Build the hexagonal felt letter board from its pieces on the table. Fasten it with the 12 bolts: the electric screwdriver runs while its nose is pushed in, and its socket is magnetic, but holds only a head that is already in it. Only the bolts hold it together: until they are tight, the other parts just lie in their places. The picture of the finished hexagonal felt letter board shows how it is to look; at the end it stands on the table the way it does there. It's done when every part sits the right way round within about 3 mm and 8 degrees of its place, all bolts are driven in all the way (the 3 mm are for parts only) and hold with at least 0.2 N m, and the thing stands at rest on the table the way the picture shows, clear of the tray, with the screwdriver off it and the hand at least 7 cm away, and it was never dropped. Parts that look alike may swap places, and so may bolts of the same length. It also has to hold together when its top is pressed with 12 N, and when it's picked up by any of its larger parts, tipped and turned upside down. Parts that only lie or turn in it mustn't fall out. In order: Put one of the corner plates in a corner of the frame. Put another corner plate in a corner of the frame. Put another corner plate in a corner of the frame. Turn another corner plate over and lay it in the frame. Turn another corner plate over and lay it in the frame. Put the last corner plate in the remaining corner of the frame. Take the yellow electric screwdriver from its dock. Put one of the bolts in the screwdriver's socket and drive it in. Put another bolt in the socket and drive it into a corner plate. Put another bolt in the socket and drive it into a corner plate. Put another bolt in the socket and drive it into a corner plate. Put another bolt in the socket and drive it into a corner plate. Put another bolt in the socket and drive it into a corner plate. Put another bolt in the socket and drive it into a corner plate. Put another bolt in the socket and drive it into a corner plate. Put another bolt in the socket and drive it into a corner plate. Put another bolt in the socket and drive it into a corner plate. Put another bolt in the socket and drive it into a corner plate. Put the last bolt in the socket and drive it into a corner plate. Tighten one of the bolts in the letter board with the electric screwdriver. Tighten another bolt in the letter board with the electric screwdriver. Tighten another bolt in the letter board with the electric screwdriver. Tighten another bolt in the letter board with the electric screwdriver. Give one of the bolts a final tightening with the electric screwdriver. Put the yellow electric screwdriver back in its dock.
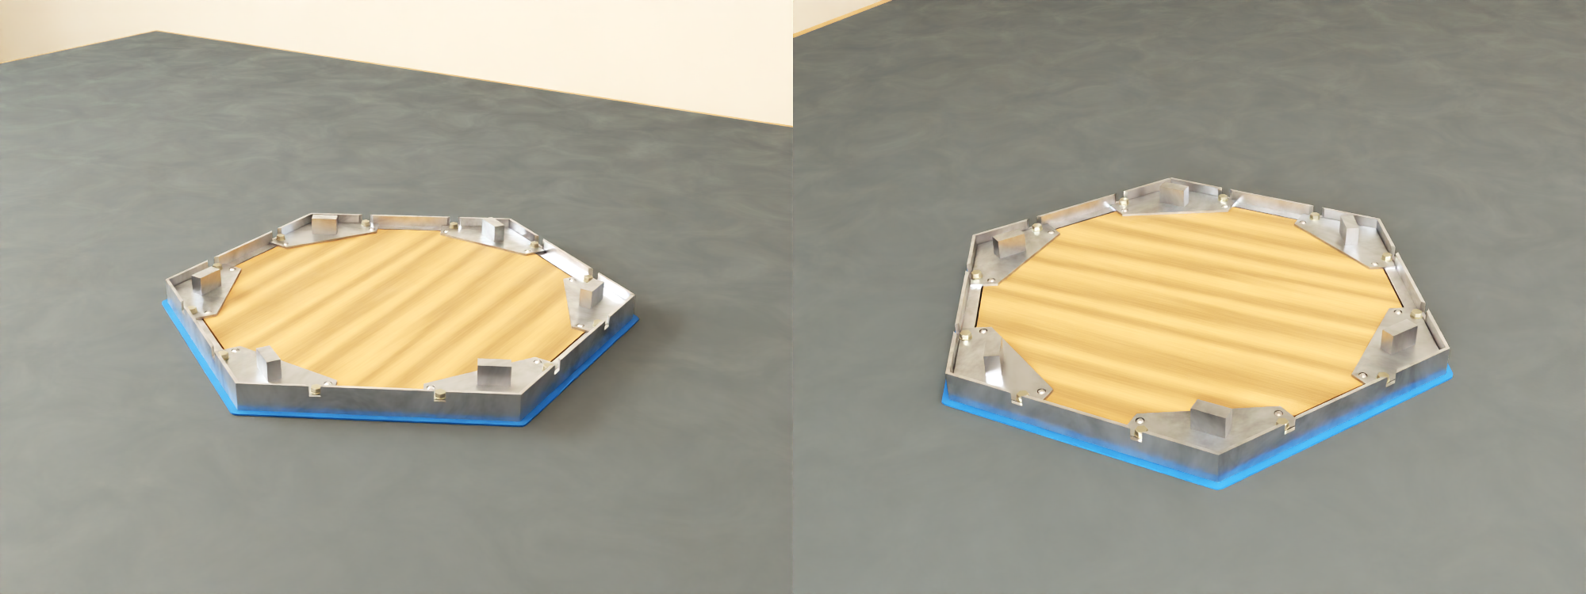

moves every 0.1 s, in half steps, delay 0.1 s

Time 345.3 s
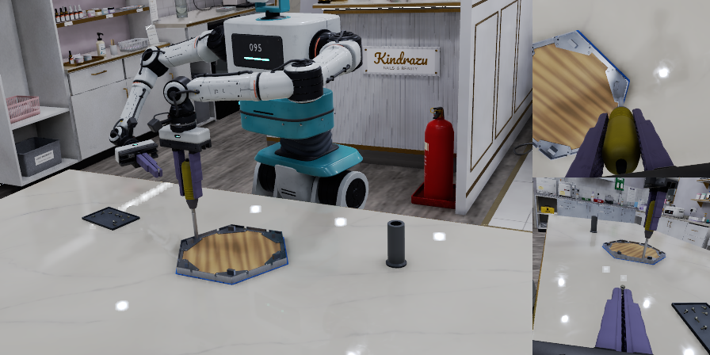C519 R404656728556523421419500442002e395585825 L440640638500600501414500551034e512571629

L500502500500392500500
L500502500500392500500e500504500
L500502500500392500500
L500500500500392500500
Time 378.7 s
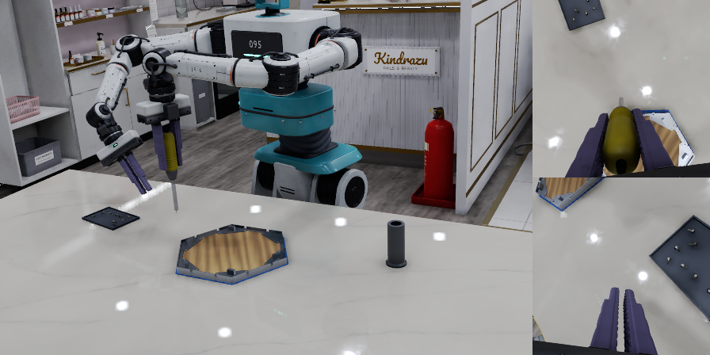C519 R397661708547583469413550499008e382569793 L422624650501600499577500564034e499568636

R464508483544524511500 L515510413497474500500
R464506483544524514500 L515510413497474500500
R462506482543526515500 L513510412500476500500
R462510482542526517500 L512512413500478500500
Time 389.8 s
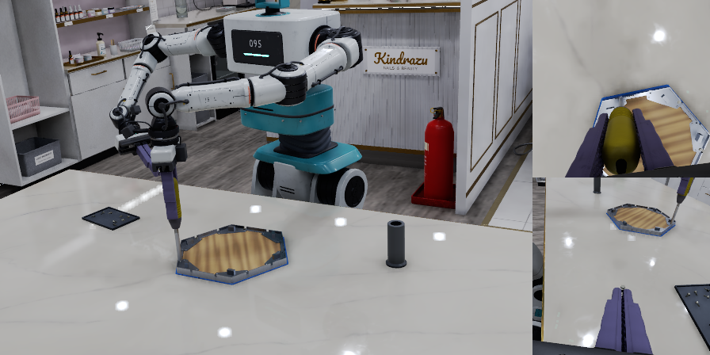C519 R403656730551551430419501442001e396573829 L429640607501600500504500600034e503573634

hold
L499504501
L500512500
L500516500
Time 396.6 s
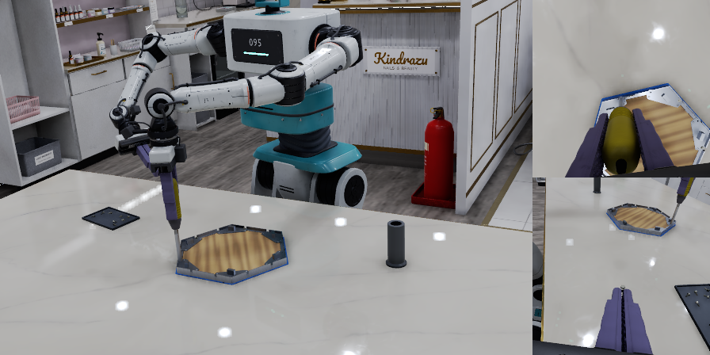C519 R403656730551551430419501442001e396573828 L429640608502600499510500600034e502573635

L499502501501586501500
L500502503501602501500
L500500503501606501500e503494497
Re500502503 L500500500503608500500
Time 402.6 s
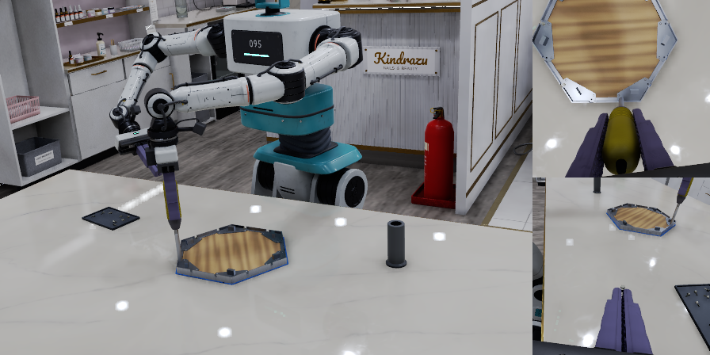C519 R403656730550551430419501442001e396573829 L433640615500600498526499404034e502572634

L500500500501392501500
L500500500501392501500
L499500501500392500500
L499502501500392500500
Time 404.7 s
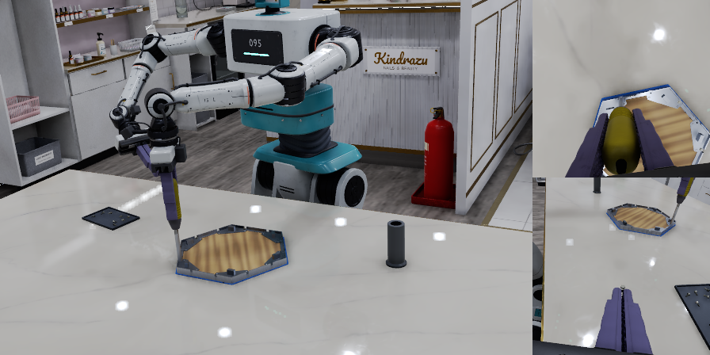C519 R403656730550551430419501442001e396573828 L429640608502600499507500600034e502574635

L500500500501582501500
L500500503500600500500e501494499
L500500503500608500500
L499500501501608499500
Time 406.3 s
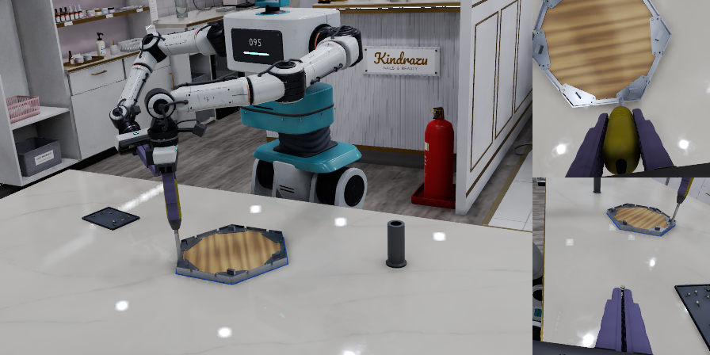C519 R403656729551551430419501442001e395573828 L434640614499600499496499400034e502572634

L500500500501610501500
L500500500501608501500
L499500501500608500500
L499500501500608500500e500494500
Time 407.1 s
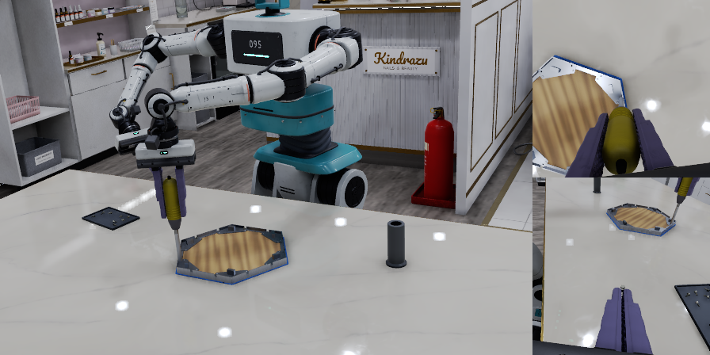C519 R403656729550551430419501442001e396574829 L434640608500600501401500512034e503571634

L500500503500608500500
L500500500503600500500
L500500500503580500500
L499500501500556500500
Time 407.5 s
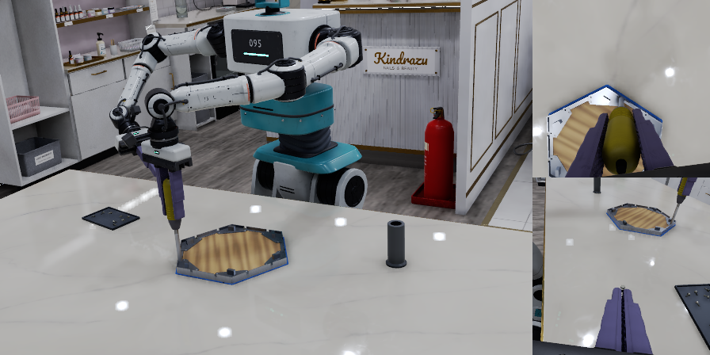C519 R403656729551551430419501442001e396573829 L432640606501600501437500578034e503571634

L499500501500528500500
hold
L500500500
hold
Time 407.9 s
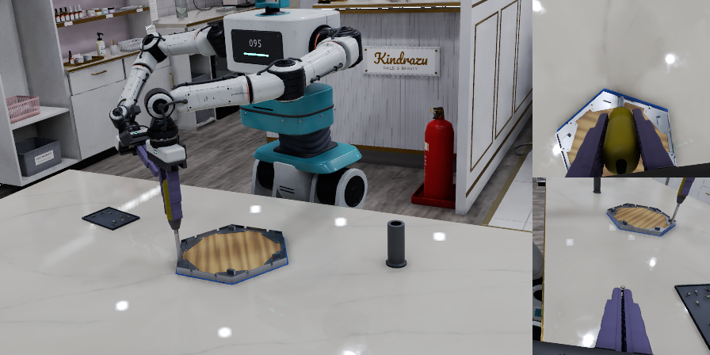C519 R403656729551551430419501442001e396573829 L431640607501600500453500588034e502571634

hold
L500500500500492500500
L500500500500472500500
L500500500500446500500e501496499
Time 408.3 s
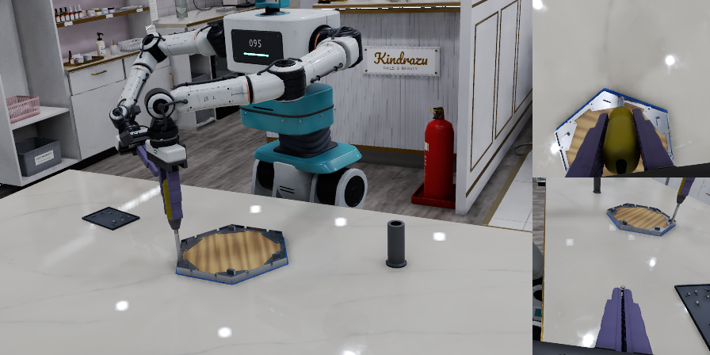C519 R403656729551551430419501442001e396573829 L431640607501600500448500585034e502571634

Re500500500 L500500500501416501500
L500500500500398500500
L500500500500394500500
L500500500500392500500
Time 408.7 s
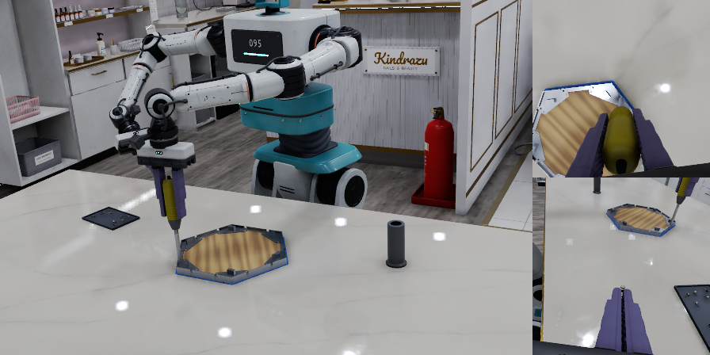C519 R403656729551551430419501442001e396573829 L434640607501600501407500537034e502570634

L500500500501392501500
L500500500501392501500
L500500500500392500500
L500500500500392500500
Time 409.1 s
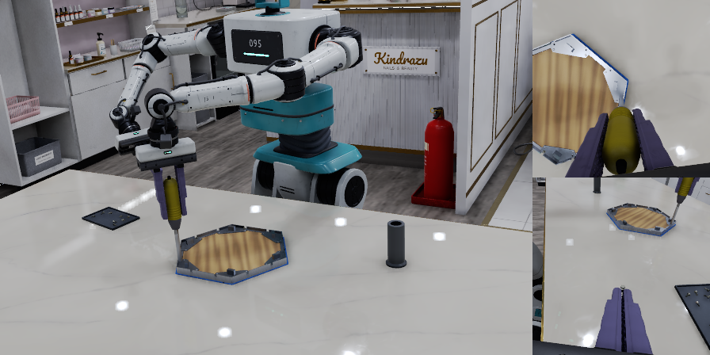C519 R403656729551551430419501442001e396573829 L435640610499600501410500457034e502571634

L501500501500392500500e506498497
Re500500500 L503500500500390500500
L501500501500390500500
L501500501500392500500
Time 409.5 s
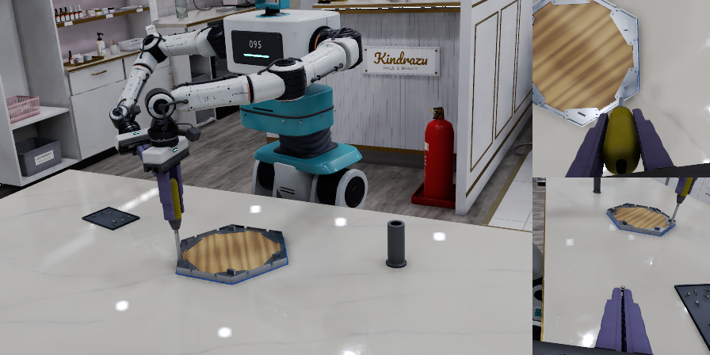C519 R403656729550551430419501442001e396574829 L435640613499600500471499404034e503571634

L501500501500392500500
L500500500500392500500
L500500500500392500500
L500500500500392500500
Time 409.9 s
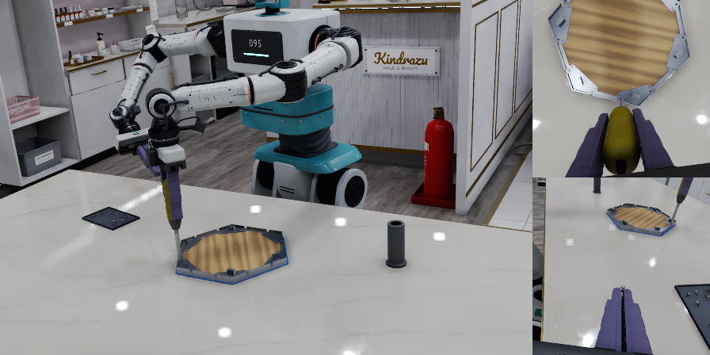C519 R403656729551551430419501442001e396573829 L432640615499600499550499413034e503572634

L500500500500392500500e500500500
L500500500500392500500
L499500501500392500500
L499500501500392500500e499500501
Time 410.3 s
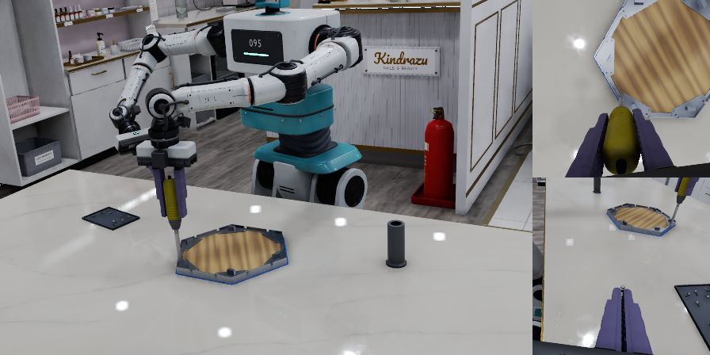C519 R403656729550551430419501442001e396573829 L429640614500600498597500477034e503573634

L499500501500392500500
L500500500500392500500
L499500499500392500500e500502500
L499500499500390500500
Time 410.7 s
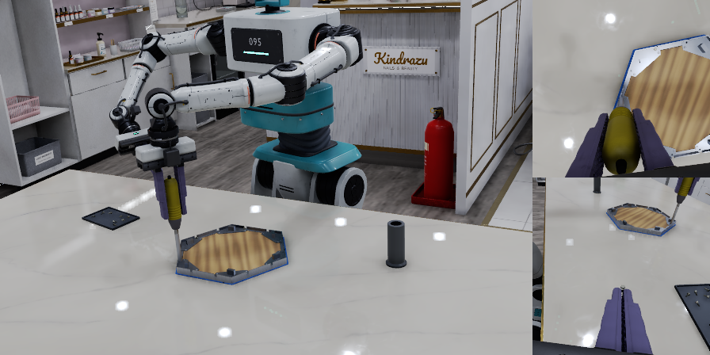C519 R403656730550551430419501442001e395573828 L427640611501600499583500556034e503573634

L500500500500390500500
L500500500500400500500e503500500
L500500500500422500500
L500500500500448500500
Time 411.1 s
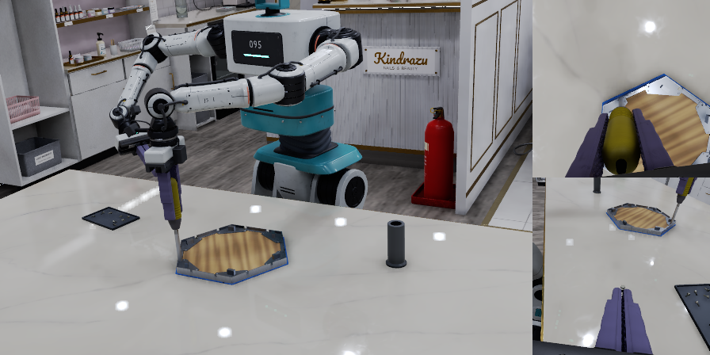C519 R403656730550551430419501442001e396574829 L428640608502600500521500598034e502573634

L500500500500474500500
hold
hold
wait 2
L501500501500516500500
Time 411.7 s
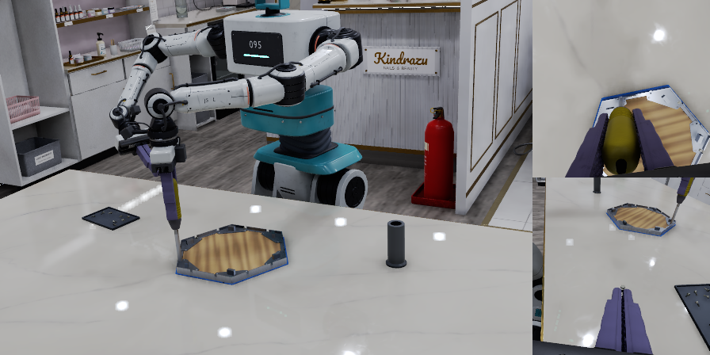C519 R403656729550551430419501442001e396574829 L429640607502600500503500600034e502574634

L501500501500538500500
L501500501500564500500
L500500500500588500500e500494500
L500500500501604499500
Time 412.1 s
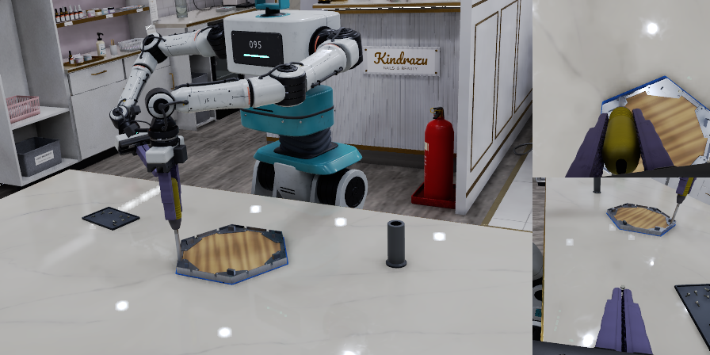C519 R403656729550551430419501442001e396574829 L428640608501600499531500595034e503574634

L500500500501608499500
L500500503500608500500
L500500503500608500500e503496497
L500500500500608500500
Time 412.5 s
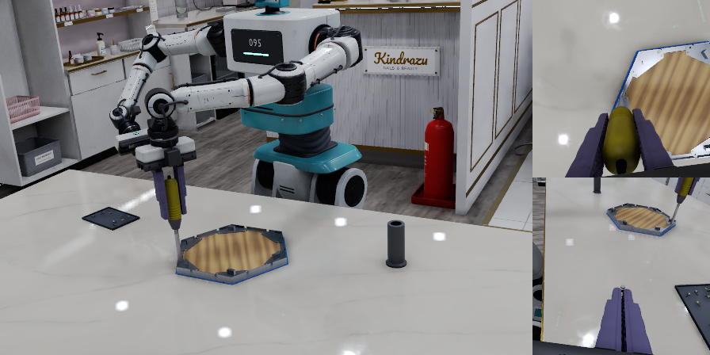C519 R403656729551551430419501442001e396573828 L427640611501600498590500544034e503573634

L500500500501608499500
L500500500501608499500
L500500500500608500500e501494499
L500500500501608501500
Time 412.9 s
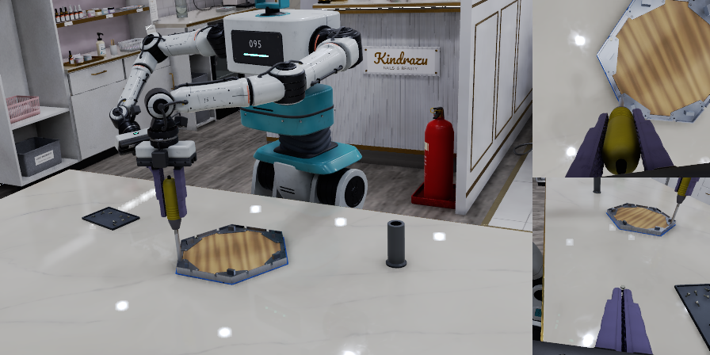C519 R403656729550551430419501442001e396573829 L429640614500600498594499465034e503573634

L500500500501610501500
L500500500500610500500
L500500500500608500500e499496501
L499500499500608500500
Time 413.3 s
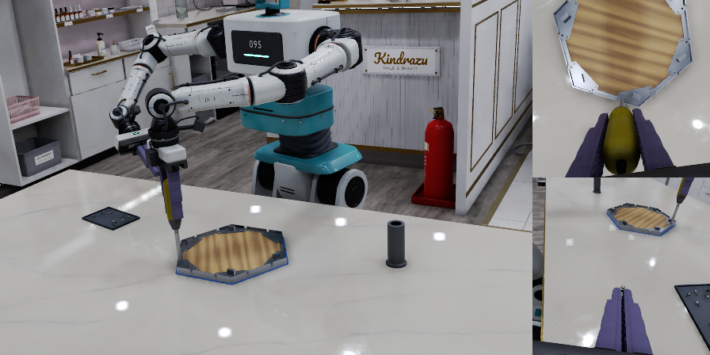C519 R403656729550551430419501442001e396574829 L432640615499600499537499407034e503572634

L499502499500608500500
L497500500500608500500
L500500500500608500500e503496497
L500500500501608501500
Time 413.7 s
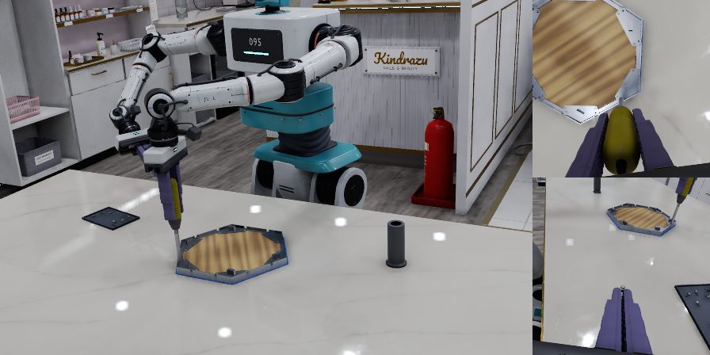C519 R403656730551551430419501442001e395573828 L435640613499600500458499409034e502572635

L500500500501608501500
L500500500500608500500
L499500501500608500500e500494500
L500500500500608500500
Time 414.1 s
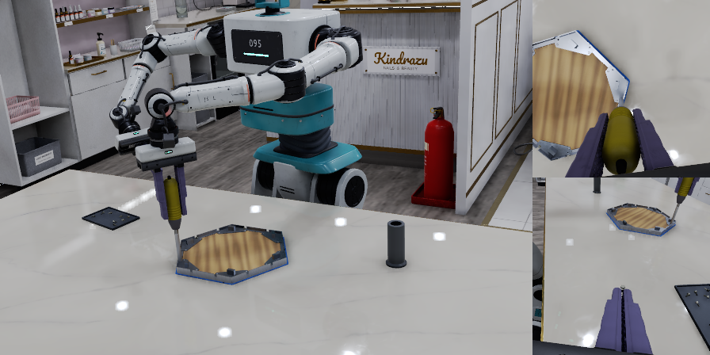C519 R403656729550551430419501442001e396573829 L435640609500600500405500469034e503572634

L500500500501608501500
L500500500503608500500
L499500501501608499500
L500500503500594500500
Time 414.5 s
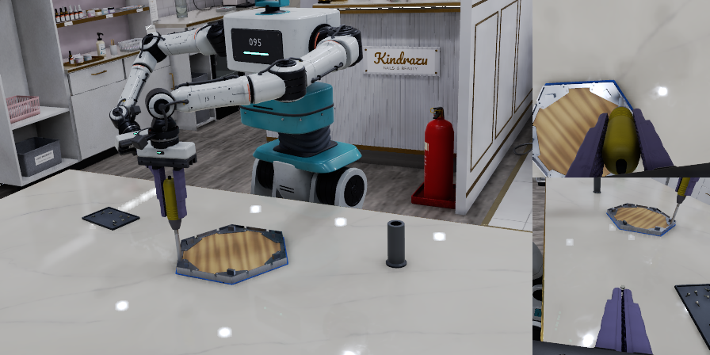C519 R403656729551551430419501442001e395573828 L433640607500600501413500549034e503571634

L500500503500572500500e503496497
L500500500501544501500
L500500500501518499500
hold
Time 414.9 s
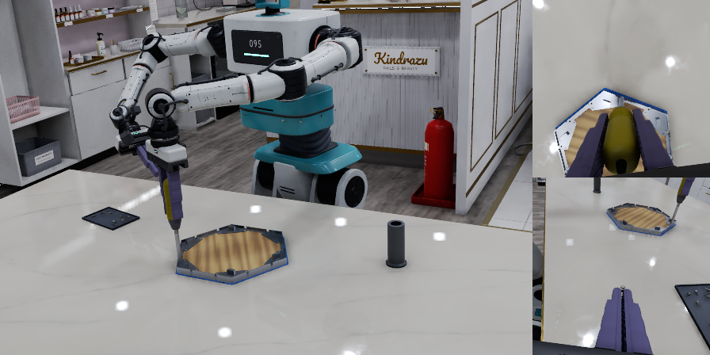C519 R403656730550551430419501442001e396574829 L431640607501600500451500587034e503571634

L499500501500500500500
hold
hold
L500502500
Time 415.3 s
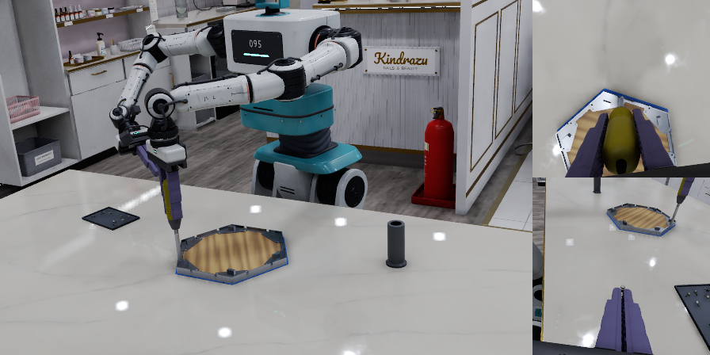C519 R403656729550551430419501442001e396573829 L431640607501600500453500588034e502571634

L500512500
L500518500
L500508500
L500494500
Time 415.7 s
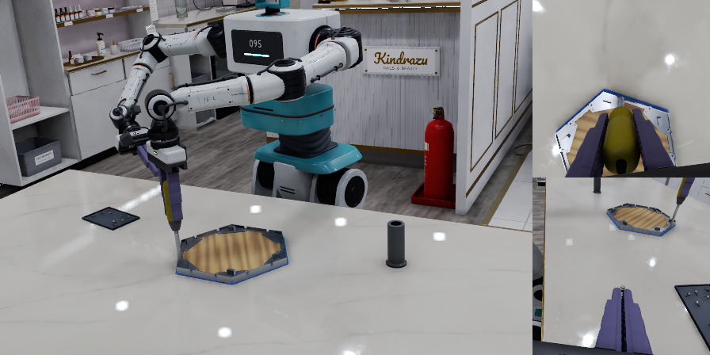C519 R403656730550551430419501442001e396573829 L431641607501600500452500588034e502571634

L500494500
hold
hold
hold
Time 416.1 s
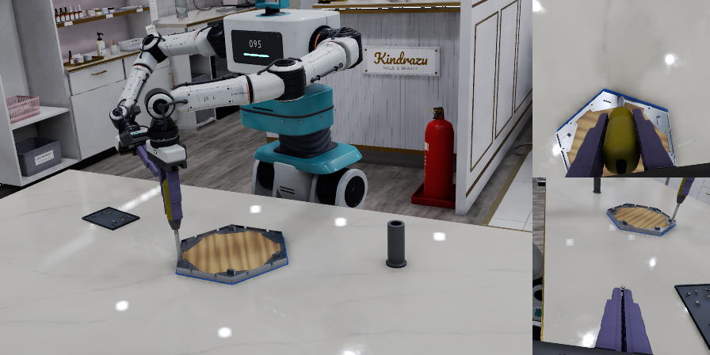C519 R403656729551551430419501442001e396574829 L431640607501600500453500588034e503571634

hold
L500500500500494500500
L500500500500474500500
L499500499500448500500
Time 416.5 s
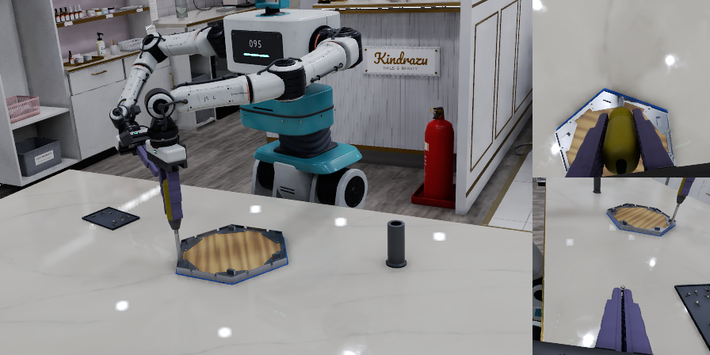C519 R403656729551551430419501442001e396573829 L431640607501600500449500586034e502571634

L499500499500420500500e500498500
Re500498500 L500500500500400500500
L500500500500392500500
L500502500499392501500
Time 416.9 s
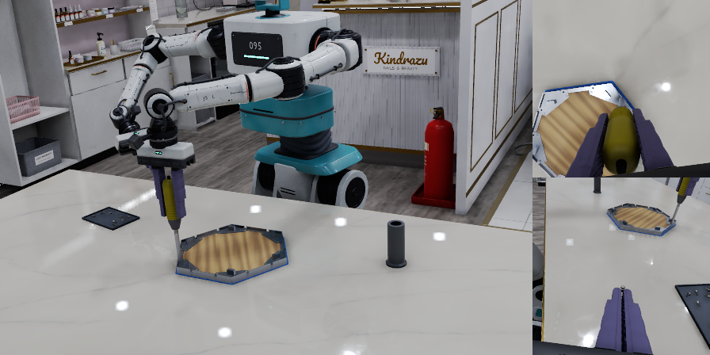C519 R403656729550551430419501442001e396574829 L433640607501600501408500538034e502570634

L500500500499392501500
L501500499500392500500
L501500499501392501500
L500500500500392500500
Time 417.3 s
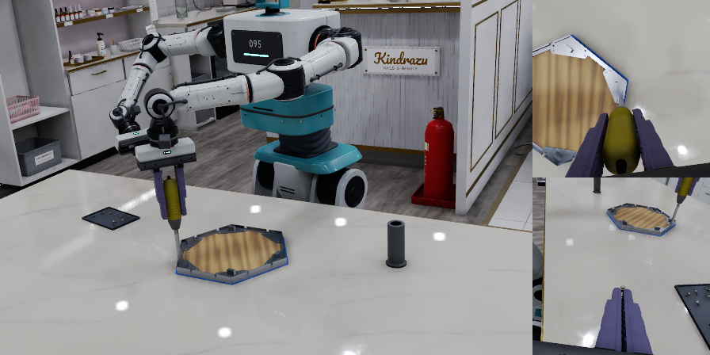C519 R403656729550551430419501442001e396573829 L435640610500600501409500458034e502571634

L500500500500392500500
L500502500500392500500
L500502500499392501500e506498497
L500500500500392500500
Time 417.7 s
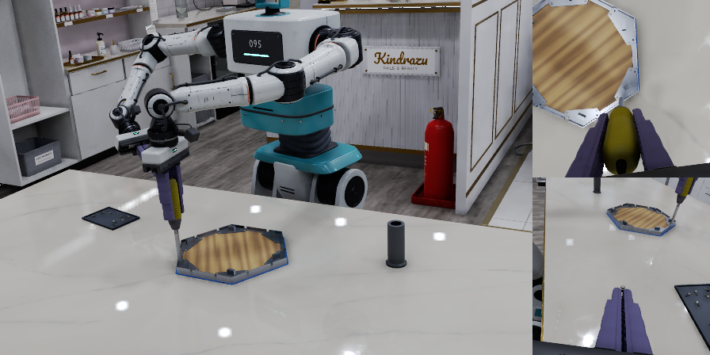C519 R403656730550551430419501442001e396573829 L435640613499600500468500405034e502572634

L500502500500392500500
L500500500500390500500
L500500500499390501500e503500497
Re502504504 L500500500500392500500
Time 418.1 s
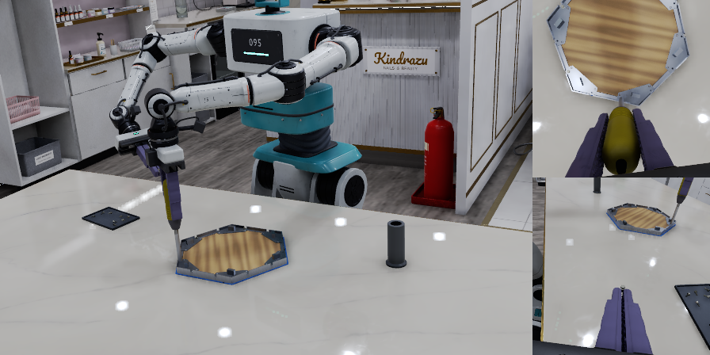C519 R403656730551551430419501442001e395573828 L432640615499600499548499412034e502572634

L499500501500392500500e501500499
L499500501500392500500
L500500500500392500500
L499500501500392500500
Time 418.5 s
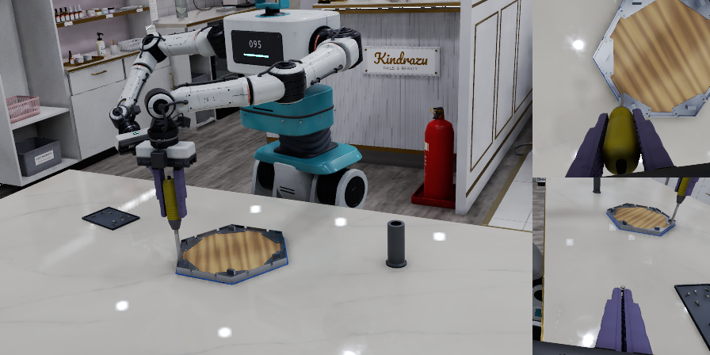C519 R403656730550551430419501442001e396573829 L429640614500600499597499476034e503572634

L499500501500392500500e501500499
L500500500500392500500
L500500500500392500500
L500500500500392500500
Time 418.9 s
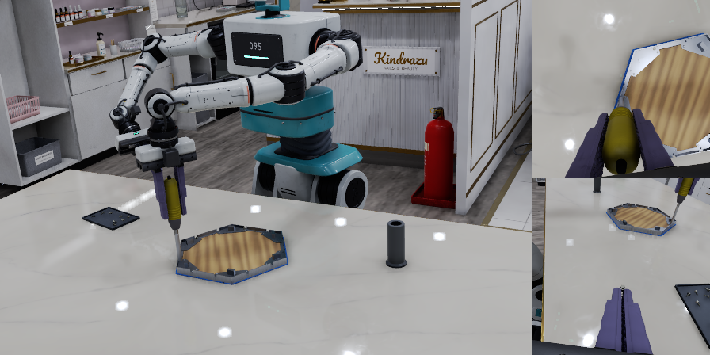C519 R403656730550551430419501442001e396574829 L427640611502600499584499554034e502573634

L500500500500392500500e501500501
L499500501500398500500
L500502500500418500500
L500502500500444500500
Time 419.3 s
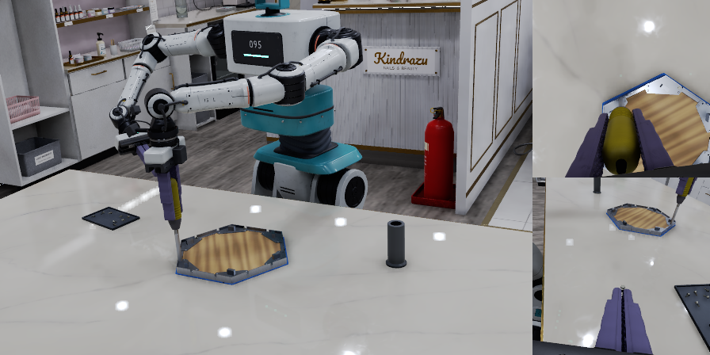C519 R403656729551551430419501442001e396573829 L428640608502600500522500598034e502573634

L500502500500472500500
hold
hold
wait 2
L500500500
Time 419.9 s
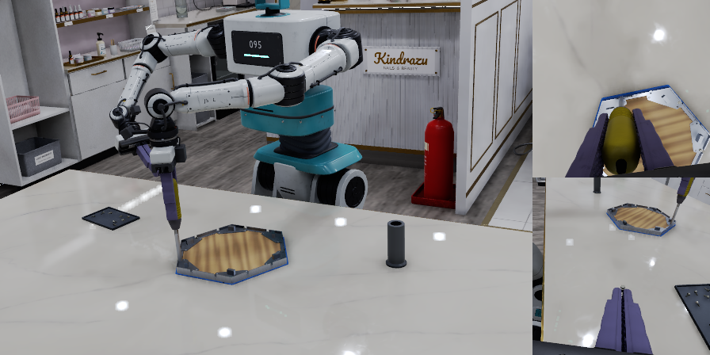C519 R403656730550551430419501442001e396573829 L429640607502600500504500600034e502574635

L500496500
L500494500
L500490500
L501488501
L499486501
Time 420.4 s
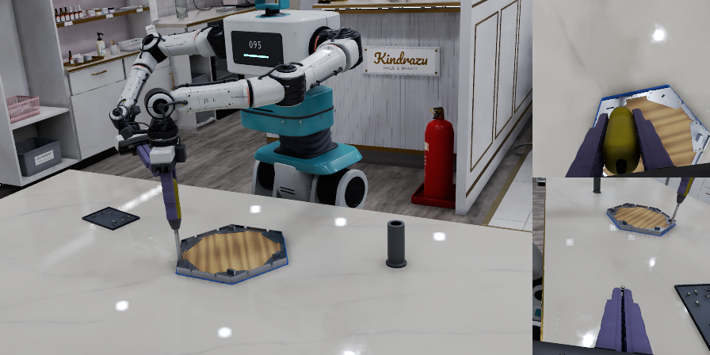C519 R403656729551551430419501442001e396573829 L429640607502600500504500600034e502574634

L499490501
L500490500
hold
hold
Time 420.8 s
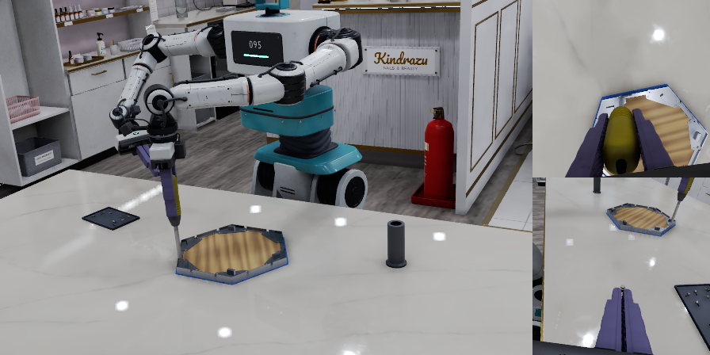C519 R403656729550551430419501442001e396573829 L429638607502600500504500600034e502573634

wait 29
R503500497 L500492500500502500500
R505500491 L500482500500504500500
R509500487 L498470511500510500500
R512502484 L497460527500516500500e508478494
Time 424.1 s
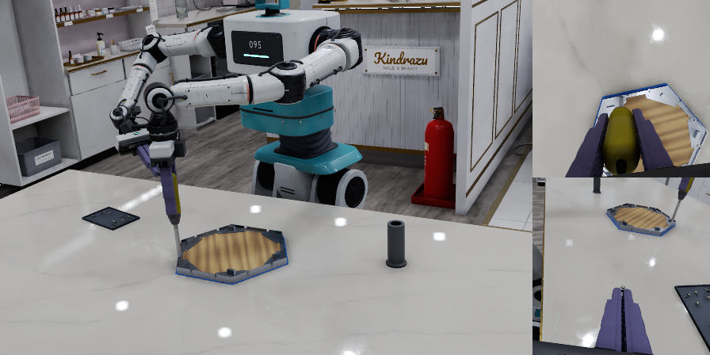C519 R404656729551551430419501442001e395574828 L429636607502600500505500600034e502572634

R515504478e494504489 L494462551500522500500
R519502471 L490470573500528500500
R524502465 L487478588500534500500
R525506464 L488486593501538499500
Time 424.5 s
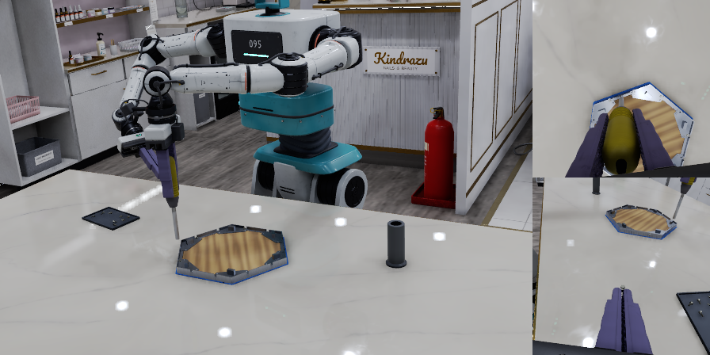C519 R407657724551551430419501441001e394575826 L427629618501600499522501598034e504567633

R525504464 L487482591503540500500
R525504464499502501500 L487482591503540500500
R525504464 L488480593501542499500
R524506468 L488478593500544500500
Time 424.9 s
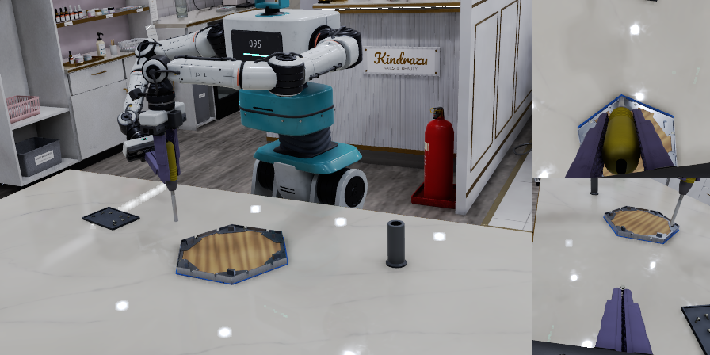C519 R413658715550551430419500442001e392578821 L423626639501600499549500587034e502568634

R522504474 L490480591500542500500
R519502477 L490482591501542499500
R512500481 L490484591501542499500
R508502486 L488484593501542501500
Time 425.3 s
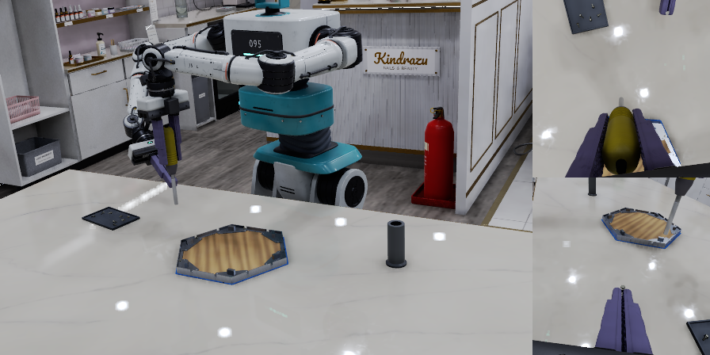C519 R417659709550551430418500442001e390580817 L421622661502600499575500566034e495567639

R505502491 L488484593501540501500
R503500497 L488482593500540500500
L488486593500538500500e461486543
L488492590501534499500
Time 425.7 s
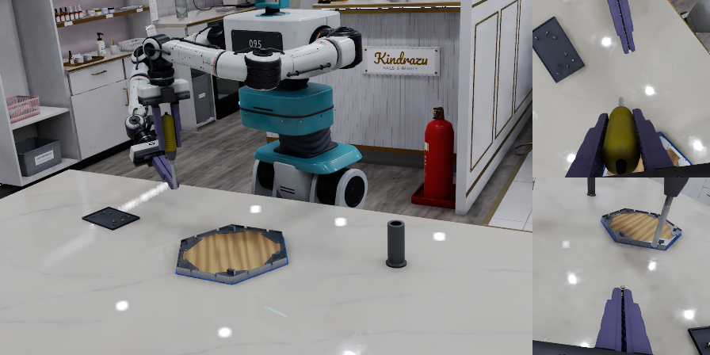C519 R419659707550551430418500442001e390581816 L418619682501600498592500540034e487565647

L491498578501530499500
L493504567501524501500
L495510550501518501500
L496510531500512500500
